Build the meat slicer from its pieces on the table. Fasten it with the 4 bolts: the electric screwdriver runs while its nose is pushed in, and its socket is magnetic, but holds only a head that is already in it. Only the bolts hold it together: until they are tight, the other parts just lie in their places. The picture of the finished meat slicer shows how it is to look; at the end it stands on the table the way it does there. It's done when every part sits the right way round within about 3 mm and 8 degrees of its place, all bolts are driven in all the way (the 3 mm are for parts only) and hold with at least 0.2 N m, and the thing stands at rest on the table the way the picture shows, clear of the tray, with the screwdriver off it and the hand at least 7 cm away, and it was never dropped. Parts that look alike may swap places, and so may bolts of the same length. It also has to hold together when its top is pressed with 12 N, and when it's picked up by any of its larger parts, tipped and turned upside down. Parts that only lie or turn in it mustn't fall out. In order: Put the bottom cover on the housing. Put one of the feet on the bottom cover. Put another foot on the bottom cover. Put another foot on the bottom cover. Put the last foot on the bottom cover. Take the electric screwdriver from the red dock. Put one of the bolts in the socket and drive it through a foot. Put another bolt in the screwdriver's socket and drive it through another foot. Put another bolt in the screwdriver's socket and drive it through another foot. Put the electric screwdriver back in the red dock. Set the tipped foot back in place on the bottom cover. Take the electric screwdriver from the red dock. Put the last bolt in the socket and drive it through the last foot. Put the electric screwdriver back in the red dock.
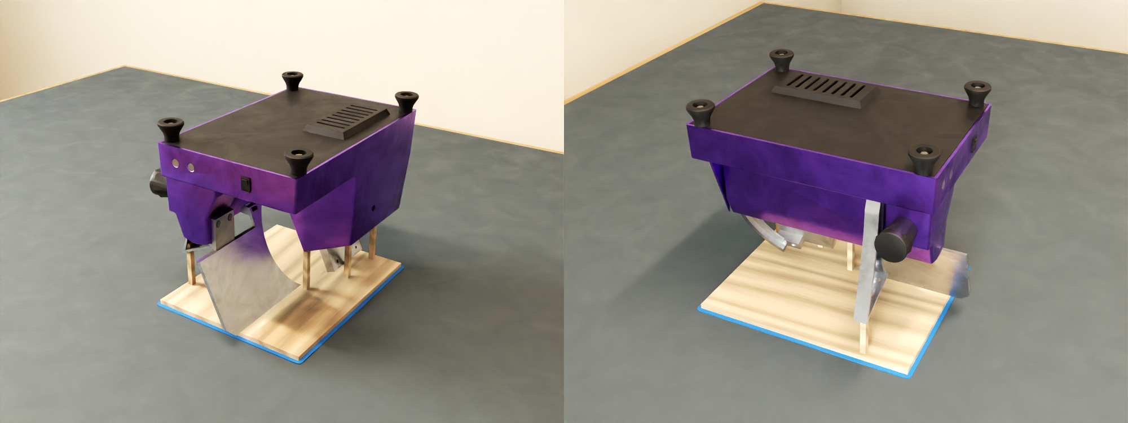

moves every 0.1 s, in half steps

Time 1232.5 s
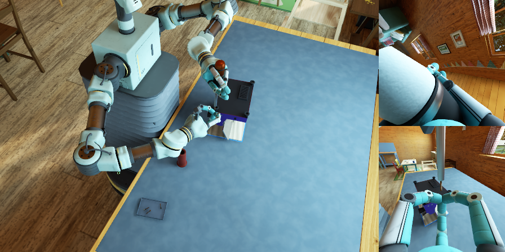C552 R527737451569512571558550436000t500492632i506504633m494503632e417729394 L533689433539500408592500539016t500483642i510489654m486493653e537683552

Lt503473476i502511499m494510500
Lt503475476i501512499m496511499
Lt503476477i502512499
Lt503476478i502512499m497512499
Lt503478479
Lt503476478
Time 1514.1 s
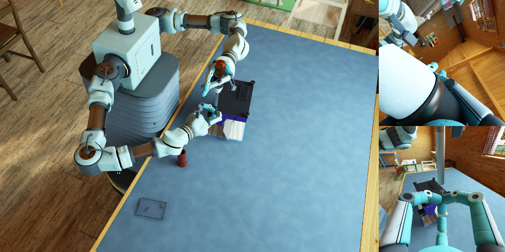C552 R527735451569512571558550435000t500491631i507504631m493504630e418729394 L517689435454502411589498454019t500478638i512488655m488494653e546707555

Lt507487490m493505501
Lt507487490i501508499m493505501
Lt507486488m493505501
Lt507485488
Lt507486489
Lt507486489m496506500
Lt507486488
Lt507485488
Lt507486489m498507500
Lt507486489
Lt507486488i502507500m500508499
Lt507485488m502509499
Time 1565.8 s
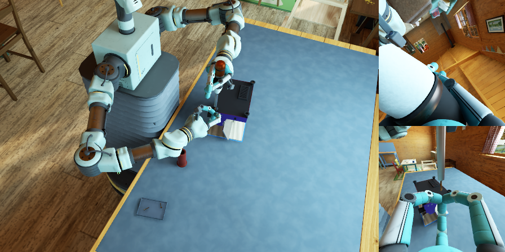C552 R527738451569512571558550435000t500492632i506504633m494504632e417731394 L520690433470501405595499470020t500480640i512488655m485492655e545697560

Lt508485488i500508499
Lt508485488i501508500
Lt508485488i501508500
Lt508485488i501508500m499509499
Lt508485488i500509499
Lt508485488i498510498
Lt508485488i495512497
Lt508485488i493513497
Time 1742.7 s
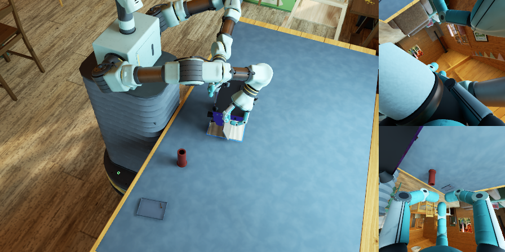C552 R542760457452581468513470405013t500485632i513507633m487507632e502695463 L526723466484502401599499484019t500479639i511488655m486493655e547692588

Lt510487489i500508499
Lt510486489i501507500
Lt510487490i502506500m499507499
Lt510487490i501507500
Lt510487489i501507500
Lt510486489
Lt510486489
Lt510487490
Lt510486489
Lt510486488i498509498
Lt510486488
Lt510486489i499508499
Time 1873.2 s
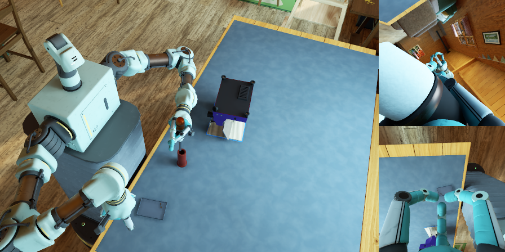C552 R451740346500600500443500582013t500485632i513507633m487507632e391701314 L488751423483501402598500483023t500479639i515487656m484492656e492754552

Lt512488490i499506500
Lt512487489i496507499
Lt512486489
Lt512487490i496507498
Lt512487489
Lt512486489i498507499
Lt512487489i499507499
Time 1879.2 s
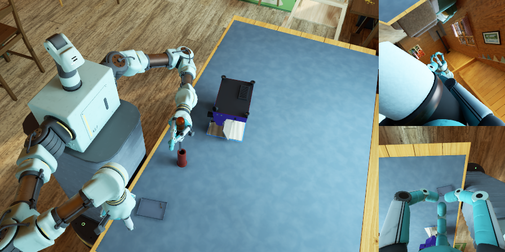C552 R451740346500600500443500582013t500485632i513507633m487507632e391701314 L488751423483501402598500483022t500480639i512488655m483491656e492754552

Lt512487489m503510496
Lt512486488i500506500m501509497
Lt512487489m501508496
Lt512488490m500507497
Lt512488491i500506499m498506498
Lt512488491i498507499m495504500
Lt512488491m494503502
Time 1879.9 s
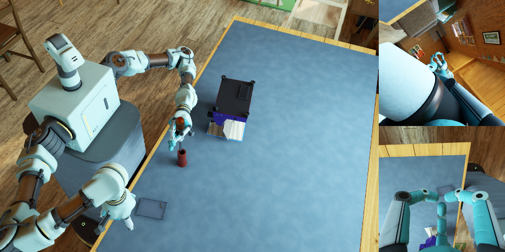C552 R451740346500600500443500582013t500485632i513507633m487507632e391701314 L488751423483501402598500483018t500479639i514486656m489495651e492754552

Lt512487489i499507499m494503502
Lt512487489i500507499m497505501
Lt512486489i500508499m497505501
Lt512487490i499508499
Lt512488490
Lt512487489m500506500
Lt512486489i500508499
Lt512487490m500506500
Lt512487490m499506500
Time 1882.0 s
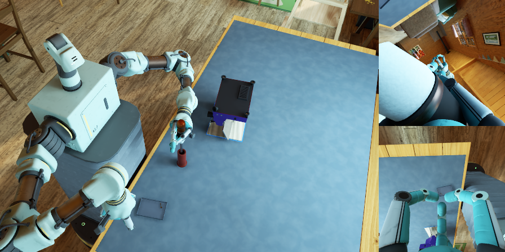C552 R451740346500600500443500582013t500485632i513507633m487507632e391701314 L489758425483501402598500483019t500479639i513488655m487493654e489760553

L498544504t512486489m501509496
L498550504t512487489
L498554502t512486489m498507498
L498558502t512487489i499506499m496505500
L496558502t512488490m494504501
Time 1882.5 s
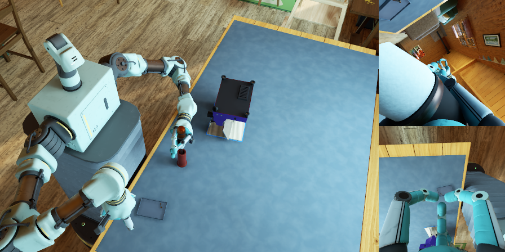C552 R451740346500600500443500582013t500485632i513507633m487507632e391701314 L489769425483501402598500483017t500479638i512488655m490495652e483769552

L498548502t512487489i500506500m496505501
L496536502t512488491i500506500m495504502
L498520502t512488491i500506500
Lt512487490i500506499
Lt512486489i501506500
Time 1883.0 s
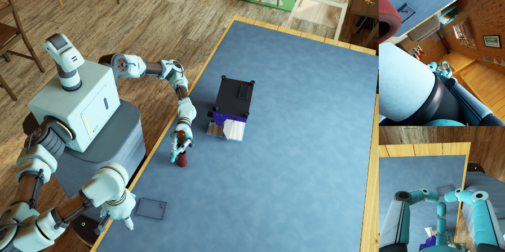C552 R451740346500600500443500582013t500485632i513507633m487507632e391701314 L489775425483501402598500483021t500480640i514486656m486493654e479774551

Lt512486489m499506500
Lt512486489i499508499
Lt512486488i496510498m500506500
Lt512486488i493512497m499506500
Lt512486489i492512496m499506500
Lt512486489i498509498
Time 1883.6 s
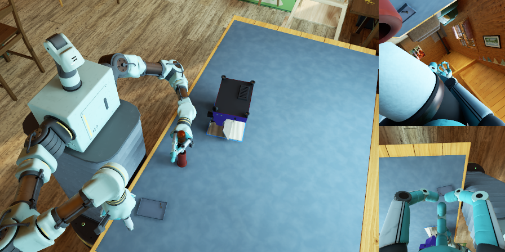C552 R451740346500600500443500582013t500485632i513507633m487507632e391701314 L489776425483501402598500483024t500480639i512487656m480490657e479774551

Lt512486489i493512496m500506499
L498500500t512487489i500508498
L498504500t512486488i500508498m503508498
L498508500t512487489i500508497m504510498
L498510502t512488490i494512495m505510498
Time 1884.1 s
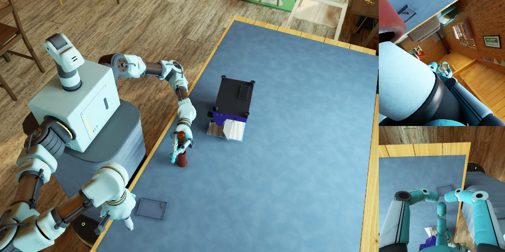C552 R451740346500600500443500582013t500485632i513507633m487507632e391701314 L489776425483501402598500483026t500478637i513487656m481489657e479775551

L500512502t512488491i498510496
L500512502t512488491i504505499m504510497
L500512502t512488491
L498510502t512487490i507502501m503510497
Lt512486489i505503501m504510497
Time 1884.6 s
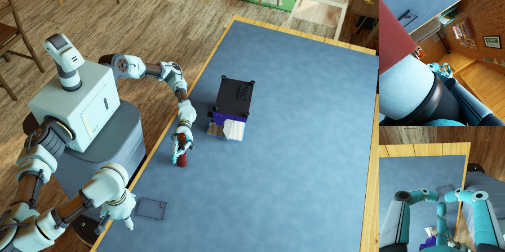C552 R451740346500600500443500582013t500485632i513507633m487507632e391701314 L489779425483501402598500483019t500480640i511491653m483490656e478777550

Lt512486488i508501502m502510497
L498498502500500500500t512486489i508501502m504511496
Lt512486489i502504501m501510496
Lt512487490i505502502m500509497
Lt512487489i498505500m499508496
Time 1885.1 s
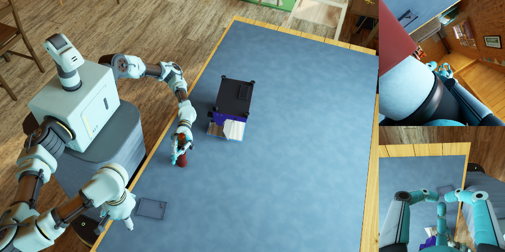C552 R451740346500600500443500582013t500485632i513507633m487507632e391701314 L489779425482501402598499482021t500480639i516486656m488494653e478777550

Lt512486489m498506498
Lt512487490i498506499m496505499
Lt512488490i498507499m496504500
Lt512487489i498507499m494503502
Lt512487489i498508499m496504501
Lt500489493i499501500m497497503
Lt500500501i506497501m492494503
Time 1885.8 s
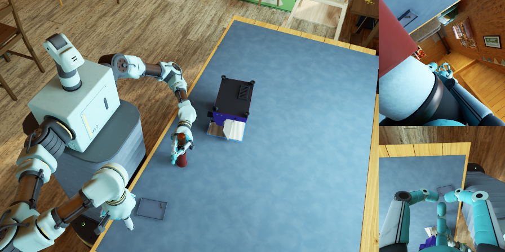C552 R451740346500600500443500582013t500485632i513507633m487507632e391701314 L489779425482500402598499482020t500483642i512485655m486490655e478777550

Lt500527513i524490502m476486503
Lt500556514i542480497m458478498
Lt500583505i547477492m452475492
Lt500570495i538483490m464480490
Lt500540491
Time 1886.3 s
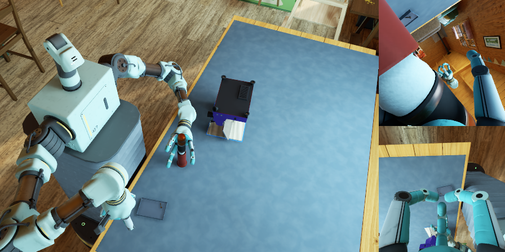C552 R451740346500600500443500582013t500485632i513507633m487507632e391701314 L489779425483501402598500483133t500571651i565461650m434462650e478777550

Lt500517493
hold
hold
hold
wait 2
L496496504
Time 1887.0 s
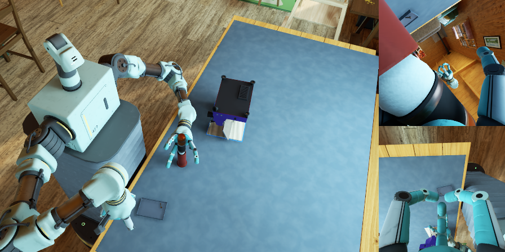C552 R451740346500600500443500582013t500485632i513507633m487507632e391701314 L489779425483501402598499483142t500582647i571459647m429459647e478777550

L497496510
L498496520
L501496534
L503492554
L508486572
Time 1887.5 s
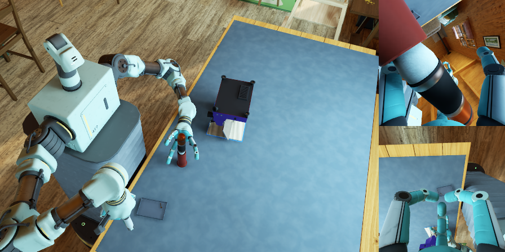C552 R451740346500600500443500582013t500485632i513507633m487507632e391701314 L489779430483501402598499483142t500582647i571459647m429459647e476775554

L512482593
L516478607
L513478605
L512478593
L508482572
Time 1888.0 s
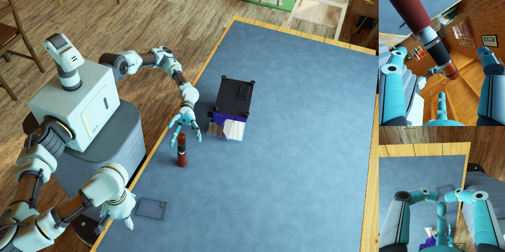C552 R451740346500600500443500582013t500485632i513507633m487507632e391701314 L492775451483501402598499483142t500582647i571459647m429459647e467766568

L506486550
L502492528
L501496514
hold
hold
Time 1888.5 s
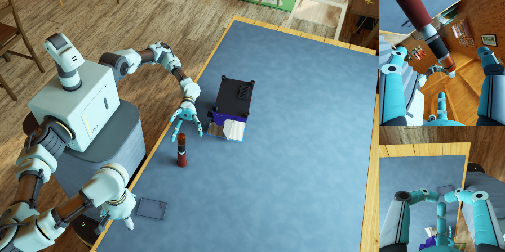C552 R451740346500600500443500582013t500485632i513507633m487507632e391701314 L493774456483501402598499483142t500582647i571459647m429459647e465763572

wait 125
L498492500t500497501i497502501m503502501
L498484502t500490503i488507504m512507504
L496466504t500481505i475514506m525514506
L497446506t500469504i460523503m540523503
L495424508t500474501i466520499m535520499
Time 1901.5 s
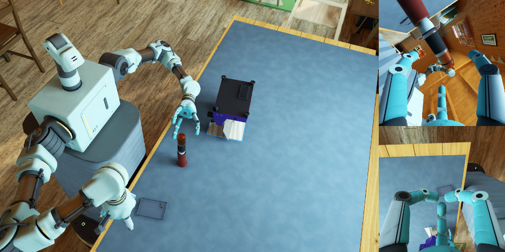C552 R451740346500600500443500582013t500485632i513507633m487507632e391701314 L493770456482501402598499482096t500561652i546473653m453473653e465760573

L495408510t500474497i467519492m533519492
L495400510t500513496i510495494m490495494
L495400510502500498500t500506496
L501410514508500497500t500515497i514492499m486492499
L512424519520500494500t500497498
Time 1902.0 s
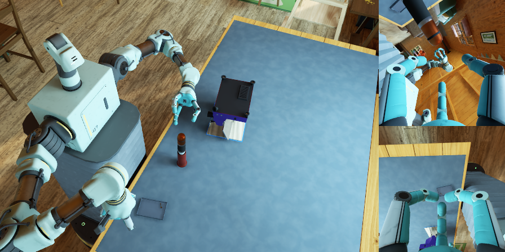C552 R451740346500600500443500582013t500485632i513507633m487507632e391701314 L493751458483503402598499483079t500554647i539478647m461478647e468747577

L526444526535502489500t500491499i496502500m505502500
L539466531551502483500t500489500i496502500m504502500
L551486536565502480500t500488500i495502500m504502500
L560502539574502477500t500497499i495503499m505503499
L568510540580502477500t500489497i483510495m517510495
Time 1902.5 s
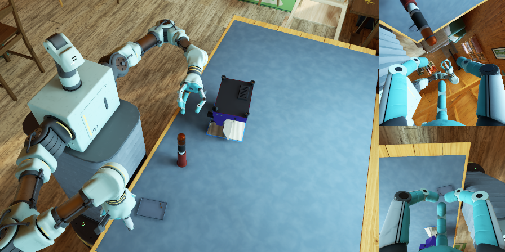C552 R451740346500600500443500582013t500485632i513507633m487507632e391701314 L500746464482538409598495478063t500541647i533481647m467481646e473734577

L574512540582502475500t500478493i470517487m530517487
L574512540584502474500t500476493i472516487m528516487
L570510538582504477500t500476491i476514486m524514486
L565508536582506479500t500508506i518490510m482490510
L563508535582508479500t500515508
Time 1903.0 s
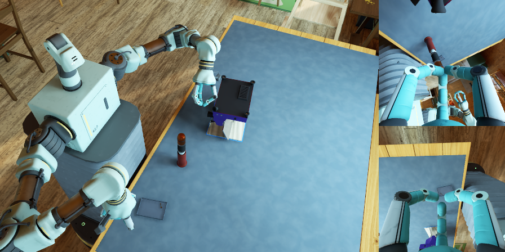C552 R451740346500600500443500582013t500485632i513507633m487507632e391701314 L515751474489583445596494472005t500515640i508498637m493497637e490731562

L561508533583510481500t500513506i517488509m483488509
L555508531577510483500
L546508526567508486500t500536501m499499501
L534506521549506490500t500530500
L521502514534506493500t500513498
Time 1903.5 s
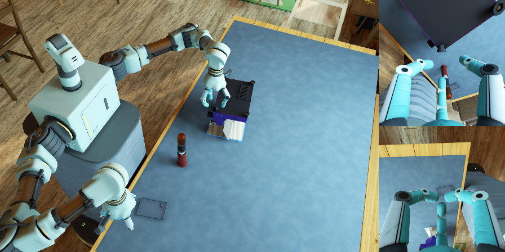C552 R451740346500600500443500582013t500485632i513507633m487507632e391701314 L527754481498600492594499465058t500554648i524486646m476486647e502718547

Lt500491498
L502500504508502497500t500488500
Lt500488500
Lt500488500
L498498500t500488500
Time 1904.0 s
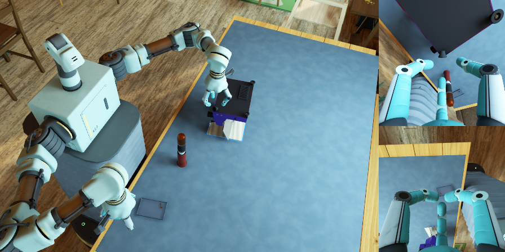C552 R451740346500600500443500582013t500485632i513507633m487507632e391701314 L528754482499600500593500464049t500541647i524486646m476486647e503715545

hold
Lt500494498i490506496m510506496
Lt500486495i479512490m521513490
Lt500479491i473516484m527516484
Lt500486495i485509492m515509492
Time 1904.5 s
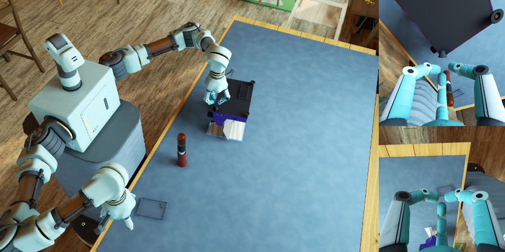C552 R451740346500600500443500582013t500485632i513507633m487507632e391701314 L528754482499600500593500464006t500519642i506497638m494497638e503715545

Lt500509505i518489509m482489509
hold
Li516489507m484489507
hold
hold
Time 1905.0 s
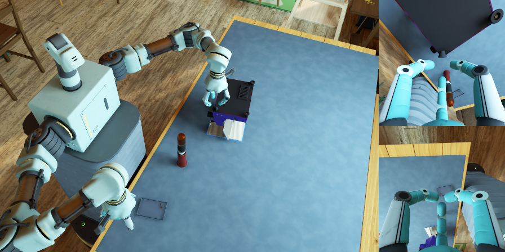C552 R451740346500600500443500582013t500485632i513507633m487507632e391701314 L528754482499600500593500464037t500527646i523487646m477487647e503715545

hold
hold
hold
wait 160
Lt500496500i497502500m504502500
L496504498t500495500i496502500
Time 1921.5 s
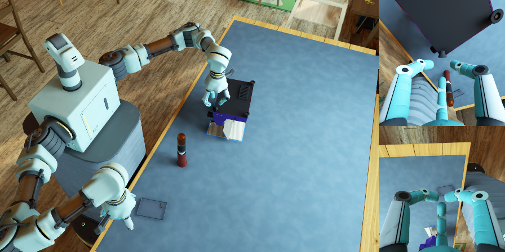C552 R451740346500600500443500582013t500485632i513507633m487507632e391701314 L528754482499600500593500464039t500527647i524486646m476487647e503715545

L493510495t500492500i493504500m508504500
L489518489t500488500i490506500m511506500
L487524487t500495500i496502500m505503500
L489528489t500495500i495503500m505503500
L491530493t500495500i496503500m505503500
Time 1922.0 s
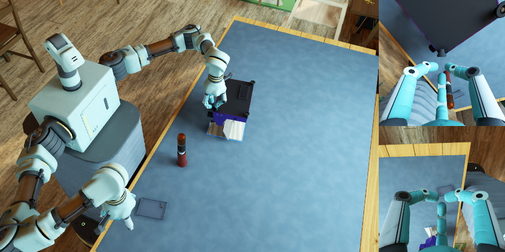C552 R451740346500600500443500582013t500485632i513507633m487507632e391701314 L527758480499600500593500464016t500516647i515491647m486492647e503718544

L496532498i496503500
L498532500t500496500i495503500m504502499
L500528502t500497498i495502498m505503497
L502522504t500492496i490506494m511506494
L505514506t500500501i499500500m500500501
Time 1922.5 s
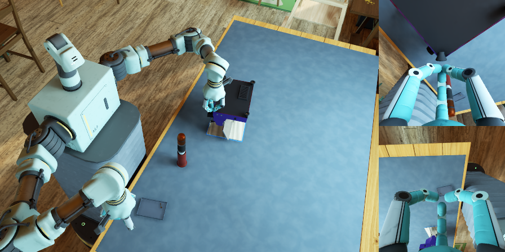C552 R451740346500600500443500582013t500485632i513507633m487507632e391701314 L527764480499600500593500464000t500508645i507496645m494496645e503721544

L507506507t500501501
L507500507t500501501m498499501
L505496508
L505494508
L505492508
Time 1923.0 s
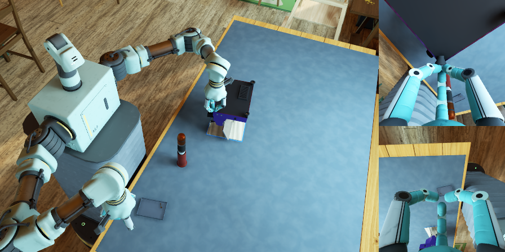C552 R451740346500600500443500582013t500485632i513507633m487507632e391701314 L528765481499600499593500464003t500509647i508495646m492495647e503722545

L505492508
L505492508
L505492508
L505492508
L505492508
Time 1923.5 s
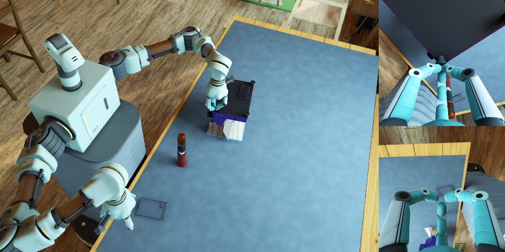C552 R451740346500600500443500582013t500485632i513507633m487507632e391701314 L530764482499600499593500464003t500509647i508495646m492495647e503721546

L507494507
L507494507
L507494507
L507496507
L507496507
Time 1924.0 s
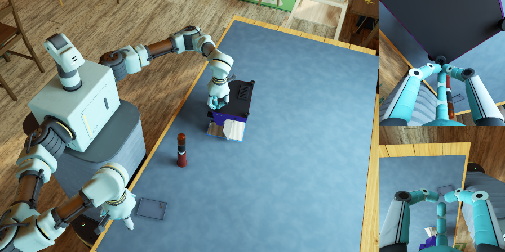C552 R451740346500600500443500582013t500485632i513507633m487507632e391701314 L531763484499600499593500464003t500509647i508495646m492495647e502720546

L507498507
L507496507
L505494508
L505490506
L502482504
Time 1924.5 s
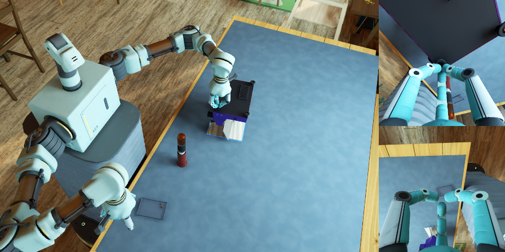C552 R451740346500600500443500582013t500485632i513507633m487507632e391701314 L533763485499600499593500464003t500509647i508495646m492495647e502720547

L502476502t500503500i502499500m498499500
L498472500
L496472498t500504500i503499500m497498500
L494474497t500511500i510495500m490494500
L490480495t500503500i504498500m496498500
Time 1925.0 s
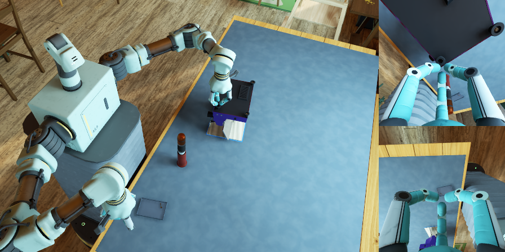C552 R451740346500600500443500582013t500485632i513507633m487507632e391701314 L533758485499600499593500464013t500515647i512493646m488493646e502717546

L490484495t500509500i509495500m491495500
L490488495t500510500i509495500m491495500
hold
hold
Lt500501500
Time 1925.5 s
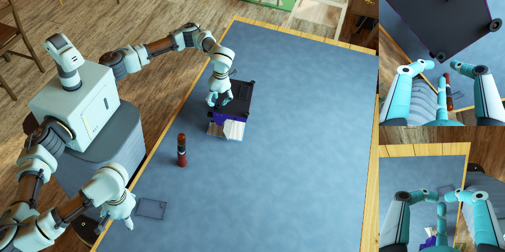C552 R451740346500600500443500582013t500485632i513507633m487507632e391701314 L532756484499600499593500464038t500528647i523487646m477486646e502716545

hold
hold
hold
hold
hold
hold
hold
hold
hold
hold
L498496500
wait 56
L498502502
L503510506
L505520510
